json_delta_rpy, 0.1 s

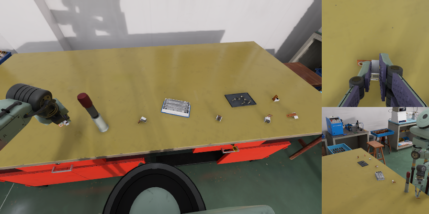R 596 394 76, 34 29 -90, 68 -73 2, 12. Base. Camera 232 -8 554, 63 -7 -77, -11 -99 0

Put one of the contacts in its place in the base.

{"arm": {"position": {"x": 0.8, "y": -2.5, "z": 0.4}, "rotation": {"roll": -2.8, "pitch": 3.8, "yaw": -2.6}, "grip": 0.00}}
